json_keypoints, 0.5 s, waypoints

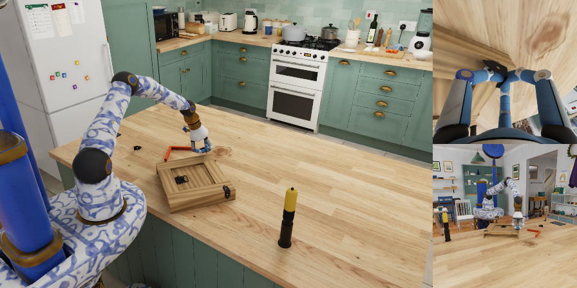R 666 31 79, 27 -19 -94, 78 -54 33, 0, tips 0 -9 132, 7 4 132, -5 3 133. Base. Camera -385 -788 868, 71 51 -49, 58 -81 0
{"arm": {"points": [634.0, 53.9, 191.9, 658.3, 36.5, 75.3, 673.8, 25.7, 81.8], "thumb": [0.0, -9.2, 131.9], "index": [6.7, 3.9, 132.0], "middle": [-5.0, 3.3, 132.6]}, "base": [0.0, 0.0, 0.000]}

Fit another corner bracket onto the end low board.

{"arm": {"points": [632.3, 56.2, 177.3, 658.0, 37.4, 61.2, 673.4, 26.7, 68.0], "thumb": [0.0, -6.2, 130.4], "index": [0.8, 1.0, 127.7], "middle": [1.4, -0.5, 127.7]}}
